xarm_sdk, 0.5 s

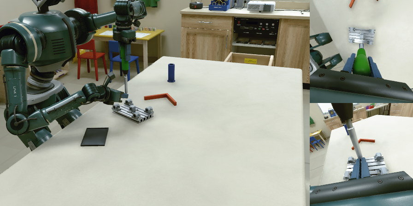R 400 16 114, 26 89 -37, 96 -28 0, 3. L 404 28 292, -1 0 -100, 87 -50 -1, 36. Base. Camera 1052 -1245 682, -34 85 -39, 93 37 -1
right.set_servo_cartesian([399.6, 15.8, 113.7, 179.9, -68.4, 73.6])
right.set_gripper_position(22)
left.set_servo_cartesian([404.3, 27.7, 292.0, -179.7, 0.4, 60.2])
left.set_gripper_position(280)
base.move(0.0, 0.0, 0.0)

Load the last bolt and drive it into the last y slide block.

right.set_servo_cartesian([399.5, 15.8, 113.9, 179.9, -68.4, 73.6])
right.set_gripper_position(139)
left.set_servo_cartesian([403.9, 27.8, 292.9, -179.6, 0.5, 60.1])
left.set_gripper_position(202)
